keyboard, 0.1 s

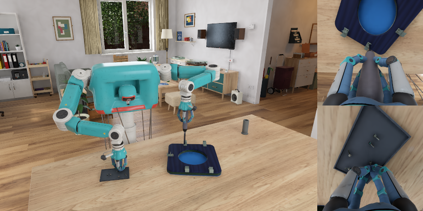R -218 688 994, 0 100 0, 5 0 100, 0, tips 0 -4 123, 5 0 123, 0 6 124, -6 0 124. L 152 508 1218, -1 100 2, -30 1 -96, 22, tips 0 17 122, 18 0 122, 0 -18 122, -17 0 122. Base. Camera 703, -1 32 95, 100 2 0

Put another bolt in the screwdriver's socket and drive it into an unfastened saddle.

R> r1 L> x14
